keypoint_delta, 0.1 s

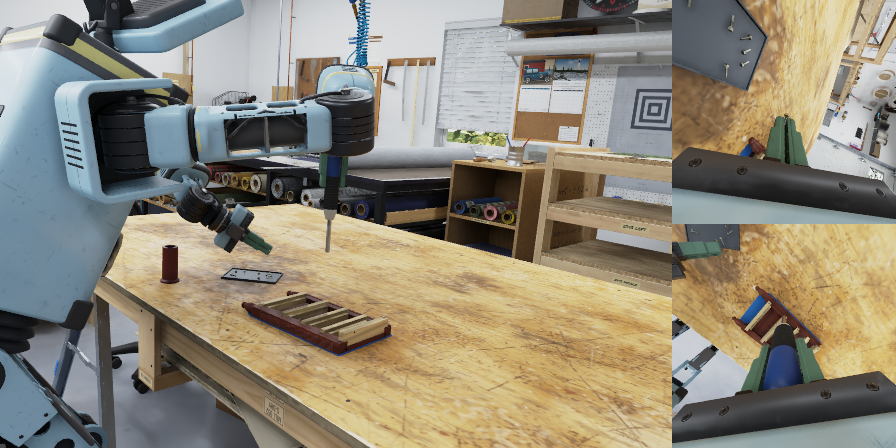R 1 147 1252, 0 100 0, 97 0 22, 32. L -155 345 1402, 83 52 19, 51 -85 10, 2. Base. Camera 447, 1 19 98, 100 -6 0

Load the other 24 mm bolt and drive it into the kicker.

R479489523531500507469500493 L499503487514472494511480512 B500500500
